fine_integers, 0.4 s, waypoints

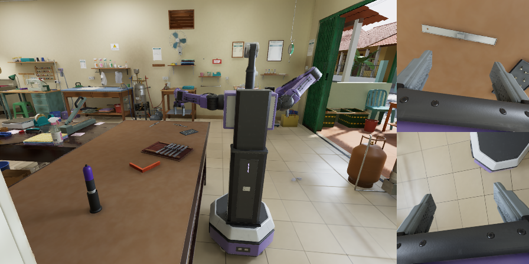R 374 -330 176, -43 0 -90, 0 100 0, 94. L 548 590 128, 0 0 -100, -49 -87 0, 94. Base. Camera -1294 204 581, 94 10 -33, 10 -99 0
37436,-32979,17555,-61,-26965,13,9400,54810,59038,12811,30355,-7945,-22,9400,0,0,0

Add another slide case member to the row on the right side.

37237,-32979,17636,-61,-26993,14,9400,54630,59061,12923,30364,-7948,18,9400,2557,0,0
